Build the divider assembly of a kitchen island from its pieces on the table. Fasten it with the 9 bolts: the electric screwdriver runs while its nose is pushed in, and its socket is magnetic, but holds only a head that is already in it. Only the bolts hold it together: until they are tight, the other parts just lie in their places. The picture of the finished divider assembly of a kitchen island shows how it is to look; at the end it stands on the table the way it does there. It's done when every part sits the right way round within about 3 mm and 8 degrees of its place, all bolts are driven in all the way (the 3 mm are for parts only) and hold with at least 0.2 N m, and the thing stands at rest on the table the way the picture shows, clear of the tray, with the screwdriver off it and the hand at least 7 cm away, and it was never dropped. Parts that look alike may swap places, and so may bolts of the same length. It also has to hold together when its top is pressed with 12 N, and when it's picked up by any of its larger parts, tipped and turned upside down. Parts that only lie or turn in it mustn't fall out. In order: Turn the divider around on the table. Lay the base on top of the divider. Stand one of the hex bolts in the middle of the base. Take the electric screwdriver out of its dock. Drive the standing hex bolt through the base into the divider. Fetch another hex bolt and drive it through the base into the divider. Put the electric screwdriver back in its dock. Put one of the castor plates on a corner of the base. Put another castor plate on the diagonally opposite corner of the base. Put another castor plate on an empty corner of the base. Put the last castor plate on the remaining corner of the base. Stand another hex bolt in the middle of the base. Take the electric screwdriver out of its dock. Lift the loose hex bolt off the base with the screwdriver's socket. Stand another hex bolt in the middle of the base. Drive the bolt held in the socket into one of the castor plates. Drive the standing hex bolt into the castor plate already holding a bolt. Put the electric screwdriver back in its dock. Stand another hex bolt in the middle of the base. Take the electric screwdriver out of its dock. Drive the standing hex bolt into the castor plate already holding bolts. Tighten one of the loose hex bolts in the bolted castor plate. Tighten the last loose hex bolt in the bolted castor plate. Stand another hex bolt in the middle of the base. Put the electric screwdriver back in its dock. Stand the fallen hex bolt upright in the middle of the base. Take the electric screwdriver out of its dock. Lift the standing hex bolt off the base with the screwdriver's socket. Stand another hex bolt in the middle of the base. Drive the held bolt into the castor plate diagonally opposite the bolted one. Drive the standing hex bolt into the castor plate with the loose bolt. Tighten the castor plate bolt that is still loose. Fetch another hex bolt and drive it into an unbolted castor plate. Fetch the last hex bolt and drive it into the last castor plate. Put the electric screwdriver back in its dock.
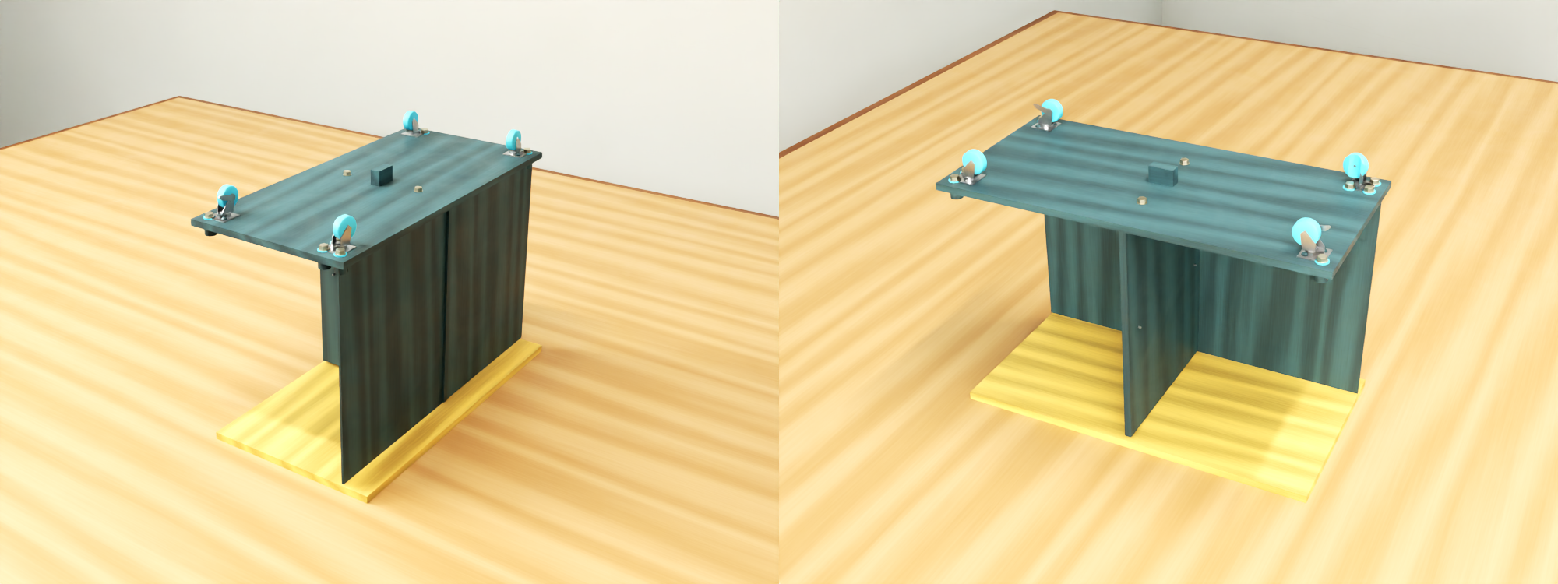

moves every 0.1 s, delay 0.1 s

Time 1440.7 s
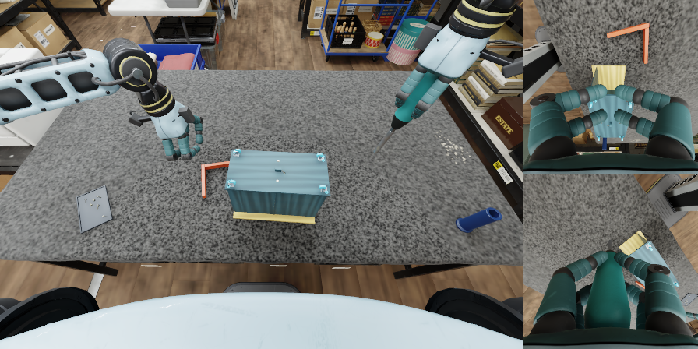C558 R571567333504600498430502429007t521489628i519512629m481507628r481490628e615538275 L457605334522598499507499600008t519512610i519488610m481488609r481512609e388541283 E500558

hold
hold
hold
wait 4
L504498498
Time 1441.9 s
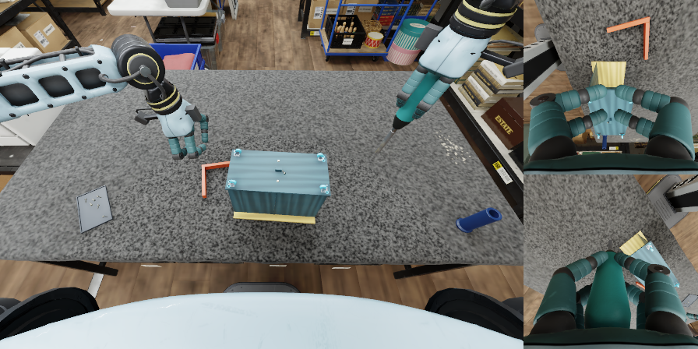C558 R571567333505600498430502429007t521489628i519512629m481507628r481490628e615538275 L462603333522598499507499600008t519512610i519488610m481488609r481512609e390540285 E500558

L559479494
L560483494500500500500
L561489495500500500500e546489528
L561498495500500502500
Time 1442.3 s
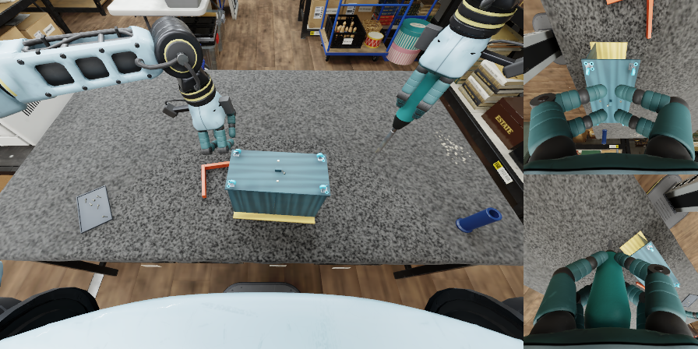C558 R571567333505600498430502429007t521489628i519512629m481507628r481490628e615538275 L480597332521598499507499600008t519512610i519488610m481488609r481512609e401537293 E500558

L562507495501500505500
L562517494501500508500
L562524494502500509500
L560528494502500509500
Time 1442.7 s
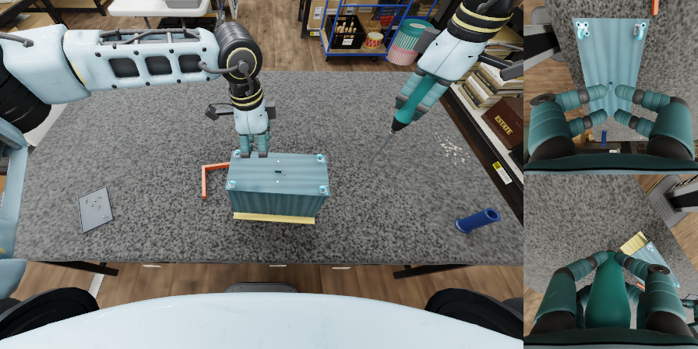C558 R571568333505600498430502429007t521489628i519512629m481507628r481490628e615538274 L500601331514599499507500600008t519512610i519488610m481488609r481512609e419536302 E500558

L558531494502500509500
L551530493502500508500
L541525495502500507500
L529517496502500505500
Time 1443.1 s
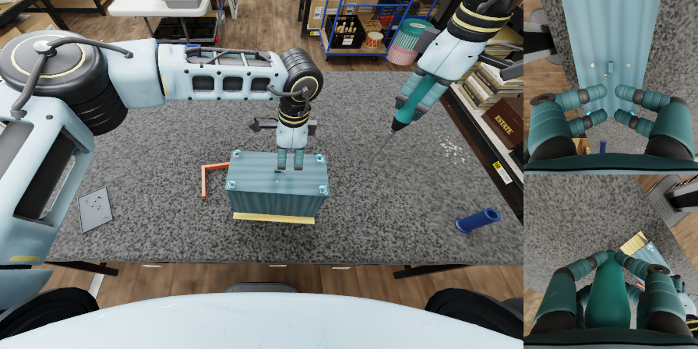C558 R571568333505600498430502429007t521489628i519512629m481507628r481490628e615538274 L518610330504600500507500600008t519512610i519488610m481488609r481512609e441539306 E500558

L516510498
hold
Rt497519490
hold
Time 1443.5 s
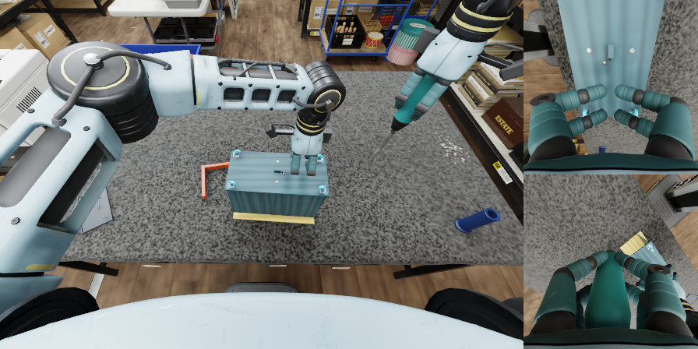C558 R571568333505600498430502429007t521489628i519512629m481507628r481490628e614538274 L523614329500600501507499600008t519512610i519488610m481488609r481512609e452541305 E500558

hold
hold
hold
hold
hold
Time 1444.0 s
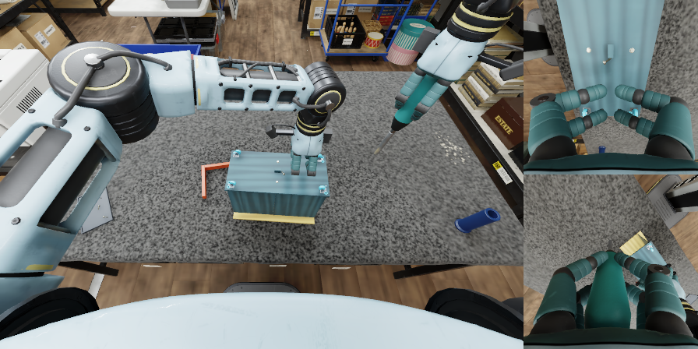C558 R571568333505600498430502429007t521489628i519512629m481507628r481490628e615538274 L523614329501600501507499600008t519512610i519488610m481488609r481512609e452542305 E500558

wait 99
L498500497500506499500
L497501495499513498500
L494503493499523496500
L492504491498531495500
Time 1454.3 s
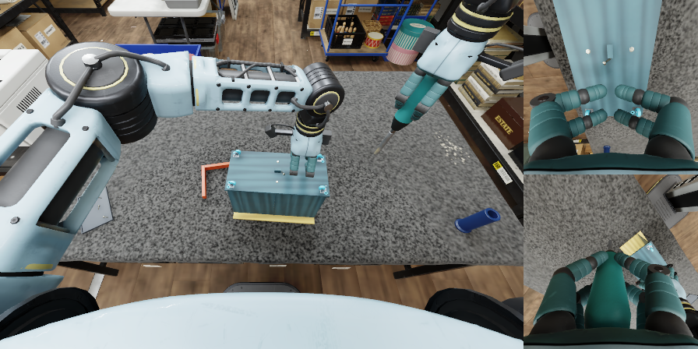C558 R571568333505600498430502429007t521489628i519512629m481507628r481490628e615538274 L523614329502600500515499599008t519512610i519488610m481488609r481512609e451542305 E500558

L490505488498536494500
L490505487497539493500
L490505487496541494500
L491505487495541494500
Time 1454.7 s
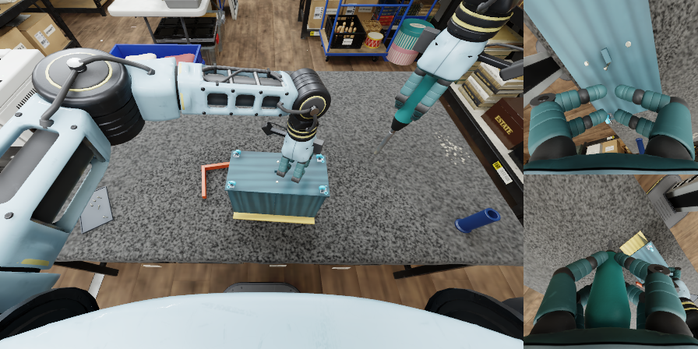C558 R571568333505600498430502429007t521489628i519512629m481507628r481490628e615538274 L521616325508600496552499586008t519512610i519488610m481488609r481512609e445544306 E500558

L492507488495537495500
L493511489496531496500
L494515492497521498500
L496518495
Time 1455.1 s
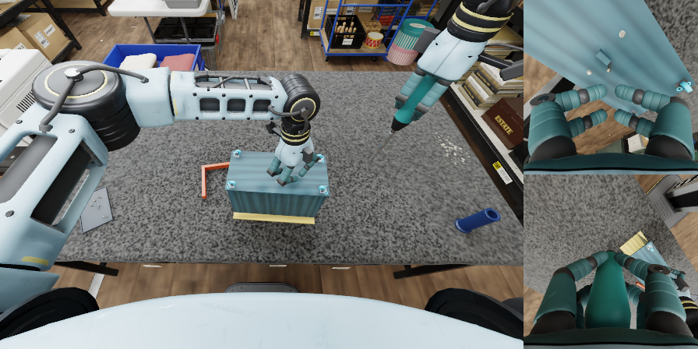C558 R571568333505600498430502429007t521489628i519512629m481507628r481490628e615538274 L519619322510599487581500559008t519512610i519488610m481488609r481512609e442547306 E500558

L497514498
hold
L499503499
L499500499501500499500
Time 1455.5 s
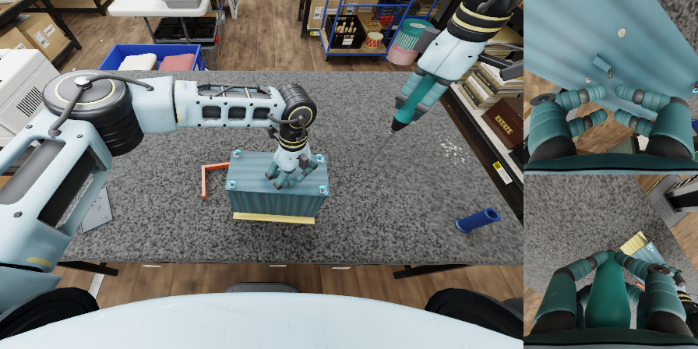C558 R571568333505600498430502429007t521489628i519512629m481507628r481490628e615538274 L519623321509599486584500553008t519512610i519488610m481488609r481512609e442550306 E500558

hold
hold
L499499498500500500500
hold
hold
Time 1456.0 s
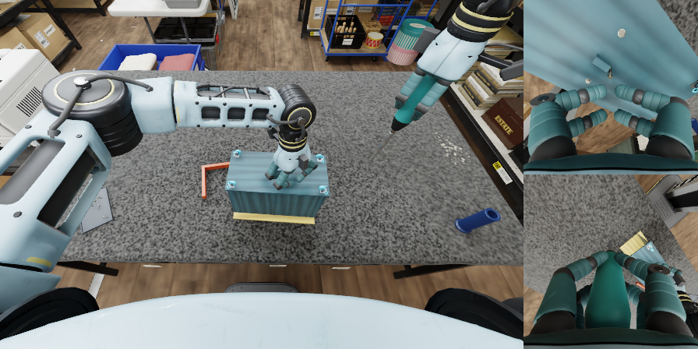C558 R571568333505600498430502429007t521489628i519512629m481507628r481490628e615538274 L519623321510599486585499553008t519512610i519488610m481488609r481512609e442550306 E500558

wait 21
L498500500
L495502501500502500500
L493505502500504500500
L494507502501506500500
